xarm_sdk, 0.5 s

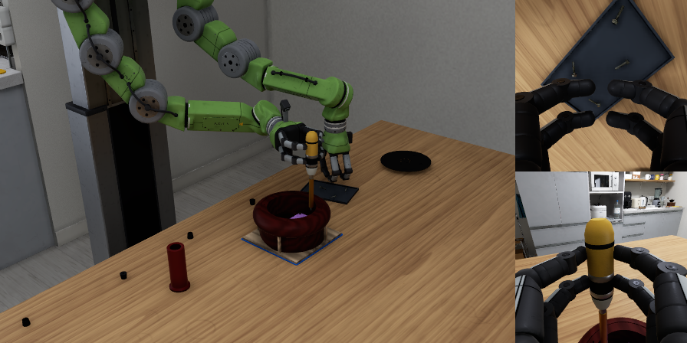R 602 53 241, 94 -35 -1, -35 -94 0, 22, tips 18 -20 145, 18 18 145, -18 19 145, -18 -19 145. L 491 291 44, 0 0 -100, -86 50 0, 11, tips 19 13 130, 18 -13 131, -18 -14 130, -18 13 130. Base. Camera 1526 -1045 883, -64 64 -43, 72 69 -4
right.set_servo_cartesian([601.6, 53.0, 240.7, 165.0, -89.5, -5.6])
right.set_gripper_position(148)
right.move_thumb(18.0, -19.6, 145.2)
right.move_index(18.4, 18.4, 145.2)
right.move_middle(-18.4, 18.8, 145.0)
right.move_ring(-18.4, -19.1, 145.1)
left.set_servo_cartesian([490.7, 290.7, 43.6, -179.8, 0.1, -120.3])
left.set_gripper_position(73)
left.move_thumb(18.6, 13.4, 130.5)
left.move_index(18.4, -13.5, 130.7)
left.move_middle(-18.4, -13.6, 130.3)
left.move_ring(-18.4, 13.4, 130.4)
base.move(0.0, 0.0, 0.0)

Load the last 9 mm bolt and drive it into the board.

right.set_servo_cartesian([600.2, 52.5, 218.2, 167.3, -89.5, -7.3])
right.set_gripper_position(47)
right.move_thumb(19.0, 7.4, 132.2)
right.move_index(18.4, -20.5, 122.2)
right.move_middle(-19.4, -21.3, 121.0)
right.move_ring(-18.4, 21.8, 119.2)
left.set_servo_cartesian([490.7, 290.8, 43.7, -179.8, 0.0, -120.3])
left.set_gripper_position(74)
left.move_thumb(18.6, 13.3, 130.5)
left.move_index(18.4, -13.4, 130.6)
left.move_middle(-18.4, -13.3, 130.2)
left.move_ring(-18.4, 13.2, 130.4)
base.move(-0.1, -0.1, 0.0)
